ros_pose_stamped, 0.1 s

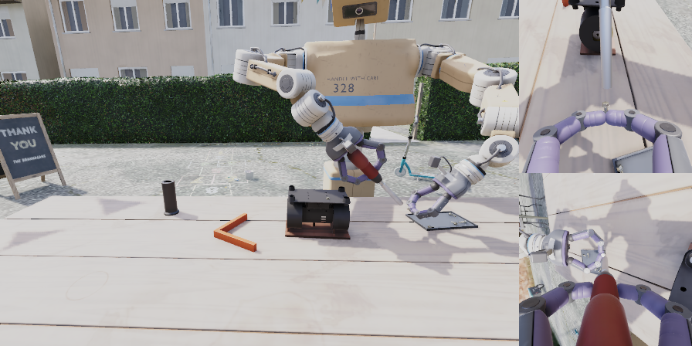R 471 -59 159, -3 70 -71, -1 -71 -70, 23, tips 0 -21 130, 0 19 130. L 474 44 57, -10 -70 -71, -100 6 8, 0, tips 0 7 129, 0 -7 129. Base. Camera 1154 -297 366, -96 -7 -28, -7 100 -2
right_pose: {position: {x: 0.4712, y: -0.0585, z: 0.1589}, orientation: {x: -0.925, y: -0.003, z: 0.015, w: 0.381}}
right_gripper: {position: 0.0230}
right_thumb: {thumb_x: 0.0000, thumb_y: -0.0206, thumb_z: 0.1300}
right_index: {index_x: 0.0000, index_y: 0.0189, index_z: 0.1302}
left_pose: {position: {x: 0.4739, y: 0.0444, z: 0.0565}, orientation: {x: 0.645, y: -0.662, z: 0.236, w: 0.302}}
left_gripper: {position: 0.0000}
left_thumb: {thumb_x: 0.0000, thumb_y: 0.0075, thumb_z: 0.1290}
left_index: {index_x: 0.0000, index_y: -0.0067, index_z: 0.1290}
base: {forward: 0.0000, left: 0.0000, turn_left: 0.000}

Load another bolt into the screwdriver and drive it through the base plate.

right_pose: {position: {x: 0.4714, y: -0.0528, z: 0.1535}, orientation: {x: -0.923, y: -0.004, z: 0.013, w: 0.384}}
right_gripper: {position: 0.0083}
right_thumb: {thumb_x: 0.0000, thumb_y: -0.0076, thumb_z: 0.1236}
right_index: {index_x: 0.0000, index_y: -0.0039, index_z: 0.1153}
left_pose: {position: {x: 0.4746, y: 0.0441, z: 0.0562}, orientation: {x: 0.644, y: -0.662, z: 0.238, w: 0.302}}
left_thumb: {thumb_x: 0.0000, thumb_y: -0.0025, thumb_z: 0.1236}
left_index: {index_x: 0.0000, index_y: 0.0133, index_z: 0.1100}
base: {forward: 0.0000, left: 0.0001, turn_left: 0.000}
